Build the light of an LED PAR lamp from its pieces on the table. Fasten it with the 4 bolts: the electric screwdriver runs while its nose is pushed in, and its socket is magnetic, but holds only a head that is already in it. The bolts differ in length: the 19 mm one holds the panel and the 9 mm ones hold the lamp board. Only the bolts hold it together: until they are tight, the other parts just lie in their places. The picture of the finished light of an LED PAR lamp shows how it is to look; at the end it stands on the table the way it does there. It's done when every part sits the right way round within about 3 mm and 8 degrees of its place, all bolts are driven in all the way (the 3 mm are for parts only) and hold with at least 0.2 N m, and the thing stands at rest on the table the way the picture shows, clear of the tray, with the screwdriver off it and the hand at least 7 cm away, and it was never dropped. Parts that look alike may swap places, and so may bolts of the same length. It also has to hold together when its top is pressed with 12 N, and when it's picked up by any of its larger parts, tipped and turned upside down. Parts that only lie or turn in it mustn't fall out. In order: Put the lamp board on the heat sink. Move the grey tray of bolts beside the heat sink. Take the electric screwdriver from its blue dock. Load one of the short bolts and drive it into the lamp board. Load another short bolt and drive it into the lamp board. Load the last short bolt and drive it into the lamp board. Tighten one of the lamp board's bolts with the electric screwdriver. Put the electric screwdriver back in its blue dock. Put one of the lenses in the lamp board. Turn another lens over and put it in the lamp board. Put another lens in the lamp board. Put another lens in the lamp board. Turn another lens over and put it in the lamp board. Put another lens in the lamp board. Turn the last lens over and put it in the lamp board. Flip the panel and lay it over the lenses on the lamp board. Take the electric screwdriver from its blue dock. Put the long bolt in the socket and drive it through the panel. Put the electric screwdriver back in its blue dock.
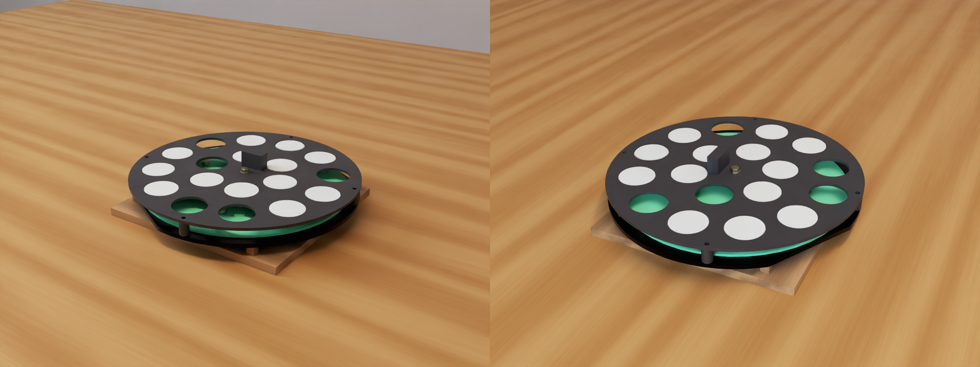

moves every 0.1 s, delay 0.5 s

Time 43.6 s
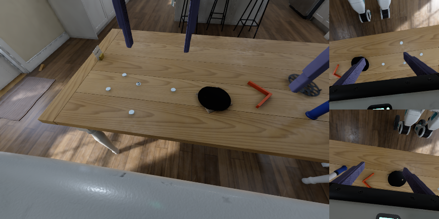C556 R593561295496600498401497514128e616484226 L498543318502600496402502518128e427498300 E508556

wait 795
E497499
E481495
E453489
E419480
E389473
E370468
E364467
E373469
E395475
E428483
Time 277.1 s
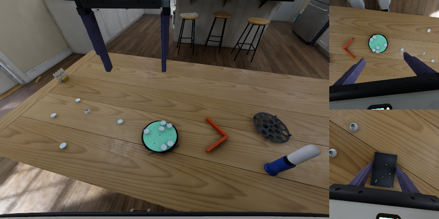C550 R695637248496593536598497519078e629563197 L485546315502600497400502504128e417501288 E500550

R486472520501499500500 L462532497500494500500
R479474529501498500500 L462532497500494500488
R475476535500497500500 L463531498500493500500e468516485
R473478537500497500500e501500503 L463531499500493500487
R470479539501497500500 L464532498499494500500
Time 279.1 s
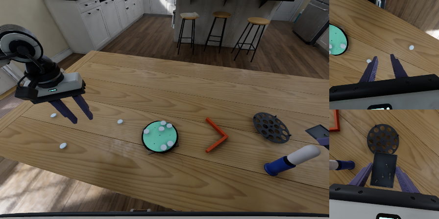C550 R642606307491594533594497533078e636551210 L429596313503600497405502469042e373530261 E500550

R456494527500497500500
R456495526501497500500
R456495526501497500500e493484537
R455495526501497500500 Le500497499
R455495526501497500500e488485539
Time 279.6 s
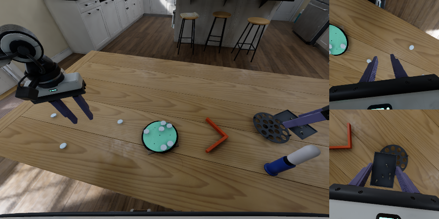C550 R618603322489594533592497539078e638539226 L429596313503600497405502470042e373529261 E500550

R454495524501496501500
R454499522501497501500
R454499523501497500500e479488538
R454501520501497500500
R453502519501497500500
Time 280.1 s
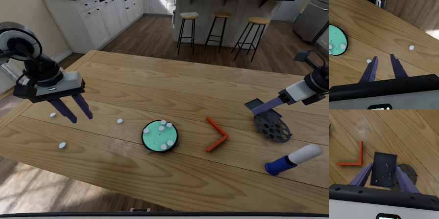C551 R593602336488594532590497544078e633527247 L429595313503600497405502470042e373528261 E500550

R453503518501497500500e472493535
R452502518501496500500
R452503515501497500500
R451505514501497501500
R452506513501497501500e465502527
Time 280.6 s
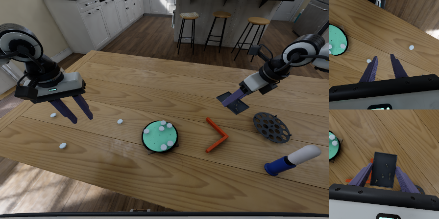C551 R567604348485594531587497550078e621523269 L429596313503600497405502470042e373528261 E500550

R452506513501497500500
R452506513501497500500
R452508512501497501500
R452509510501497501500
R451510508501497500500
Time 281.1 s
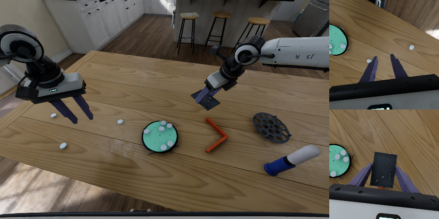C550 R540609357483594530583497555078e603523286 L429596313503600497405502470042e373528261 E500550

R452511507501497500500e456510513
R454513507501497500500
R455513506
R455514503501498501500
R460515502501497501500
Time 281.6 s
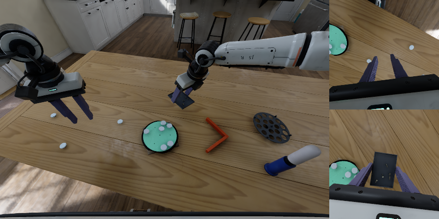C551 R512615363481594530580497560078e580528297 L429596313503600497405502470042e373528261 E500550

R468516502
R480516502501499500500
R491515501
R498514501
R501513500501500500500
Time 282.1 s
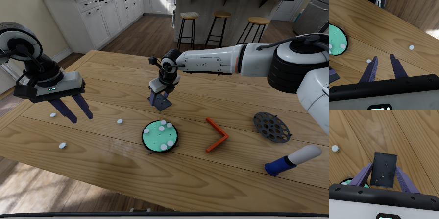C550 R486624365479594529577498564078e557537300 L429595313503600497405502470042e373528261 E500550

R501507499
hold
hold
hold
hold
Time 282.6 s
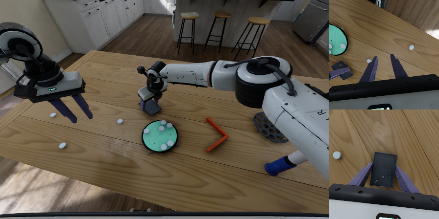C550 R478634365479593529576497565078e548545299 L429596313503600497405502470042e373528261 E500550

hold
R500497501
R500498501
R500499500
R500500500
hold
R500499500
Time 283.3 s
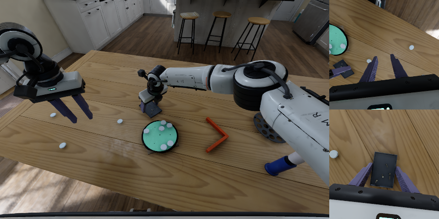C550 R478636365479593529576497565078e548545299 L429596313503600497405502470042e373528261 E500550

R500500500
hold
R500497500
hold
hold
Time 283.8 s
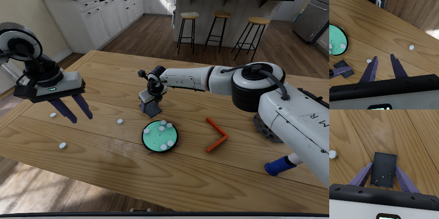C551 R478637366479593529576497565078e548546299 L429596313503600497405502470042e373528261 E500550

hold
hold
hold
hold
hold
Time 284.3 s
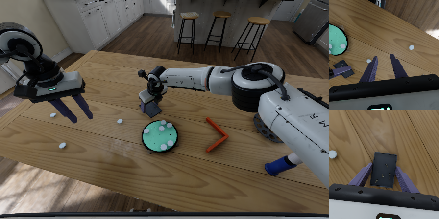C550 R478637366479593529576497565078e548546299 L429596313503600497405502470042e373528261 E500550

hold
R501497500
R501500500500500500514
hold
hold
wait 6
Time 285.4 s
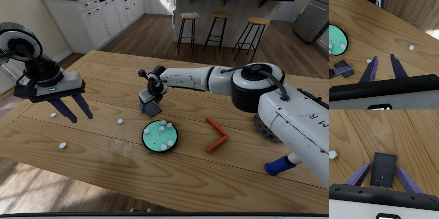C550 R478636366479593529576497565092e548546299 L429596313503600497405502470042e373528261 E500550

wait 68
R500498500
R500491500
R500483501
R499475500
R498472500
R499475500
R500481500
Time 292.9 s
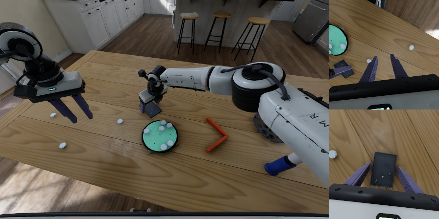C550 R478635366479593529576497565092e548545299 L429595313503600497405502470042e373528261 E500550

R500490499
hold
hold
hold
hold
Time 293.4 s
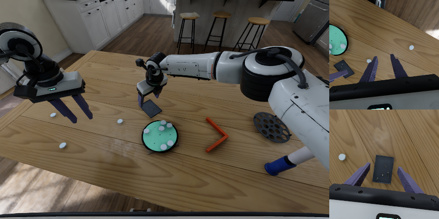C550 R478622366479593529576497565092e551538300 L429595313503600497405502470042e373528261 E500550

hold
B497500502
R497500500 L498500499 B488500507
R492499499500499500500 L494500495500499500500 B476500513
R487498496501497500500 L491499492500497500500 B464499520
R486499496501497500500 L490499491501497500500 B454499526
R486500497500498500500 L490499492501498500500 B446499530
R487499497500498500500 L491499493500498500500 B440498533
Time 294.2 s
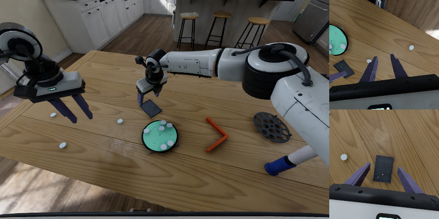C551 R478622366479593529576497565092e550537299 L429596313503600497405502470042e373528259 E500550

R490499497501498500500 L493499495500498500500 B437498535
R494499499 L496499496 B436498535
R496500500500499500500 L498500498500499500500 B438498534
R500500500 B442498533
R504500501500501500500 L502500502 B448498529
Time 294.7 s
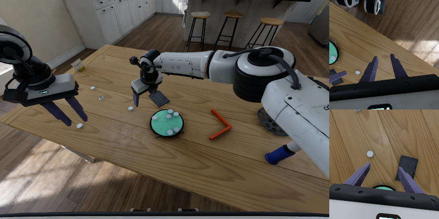C551 R471622365478593528573497568092e543539296 L424596310503600498406502466042e369529250 E500550

R506500503 L505500504500501500500 B456499525
R509501503500501500500 L507501505500502500500 B467499519
R512501503500502500500 L508501507499503500500 B478500513
R515502504500503500500 L510501509499503500500 B489500506
R514502503499503500500 L510501508 B501500506
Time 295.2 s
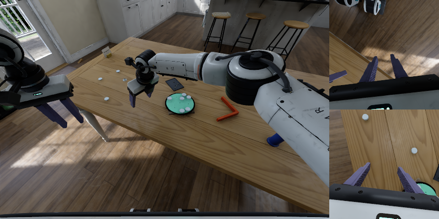C550 R468621364477593528572497569092e542539297 L423595309503600498407502464042e369530251 E500550

R506501501499501501500 L504500504 B512500515
R492501500500498500500 L495501497500499500500 B522501529
R478501497500496500500 L486501490500497500500 B531501542
R472500494499495500500 L482501486500495500500 B539502553
R475501495500495499500 L483500486500495500500 B545503562
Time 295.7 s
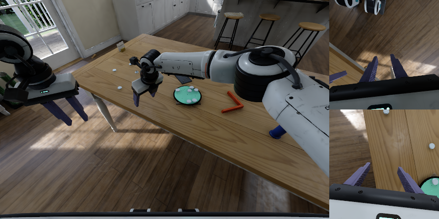C550 R474622366479593530575496566092e548538301 L427595312503600497405502468042e372529260 E500550

R477500495500495500500 L485500487500495500500 B550503568
R481500495500496500500 L488500489499496500500 B553503572
R488501497 L493500493499498500500 B554504574
R493500499501499500500 L496500496500499500500 B552504572
R498499500 L498500499 B549503567
